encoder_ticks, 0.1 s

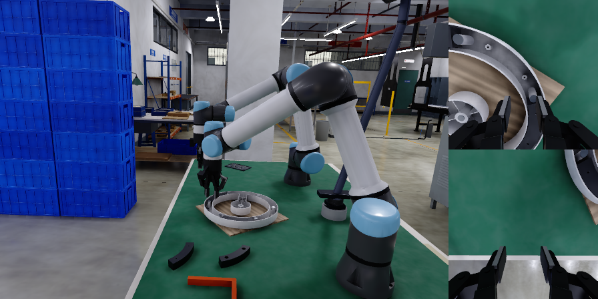R joints 7 14 104 118 90 7, 589 -223 151, 0 0 -100, 0 100 0, 46. L joints 29 25 99 124 90 -87, 521 7 89, 1 0 -100, 90 -44 1, 34. Camera 462 1150 542, 1 -97 -23, -100 -2 3
2125,2209,3230,3389,3072,2124,46,2382,2331,3177,3461,3072,1059,34

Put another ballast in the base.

2126,2209,3229,3389,3073,2125,46,2326,2296,3232,3482,3072,1045,46
